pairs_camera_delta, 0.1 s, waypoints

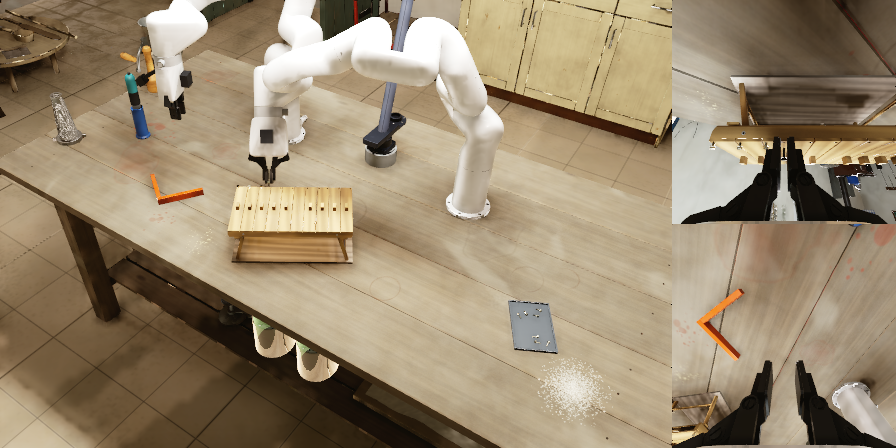R -463 -336 1803, 0 76 65, 19 -64 74, 24. L -179 -133 1656, 0 99 14, 100 0 0, 6. Camera 1126, 0 -76 -65

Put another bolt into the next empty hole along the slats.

R: position x=+0 y=+0 z=+0 | L: position x=+0 y=+2 z=+1 grip=-6
